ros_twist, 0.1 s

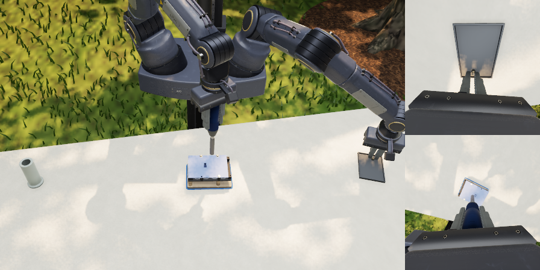R 474 49 240, -1 0 -100, 57 -82 0, 32. L 361 586 17, -25 7 -97, -28 -96 0, 9. Base. Camera 1233 56 920, -72 -3 -69, -5 100 0

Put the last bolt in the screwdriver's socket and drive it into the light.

right_twist: {linear: {x: 0.000, y: 0.000, z: 0.000}, angular: {x: 0.00, y: 0.00, z: 0.00}}
right_gripper: {position: 0.000}
left_twist: {linear: {x: 0.000, y: 0.000, z: 0.000}, angular: {x: 0.00, y: 0.00, z: 0.00}}
left_gripper: {position: 0.000}
cmd_vel: {linear: {x: 0.000, y: 0.000}, angular: {z: 0.00}}
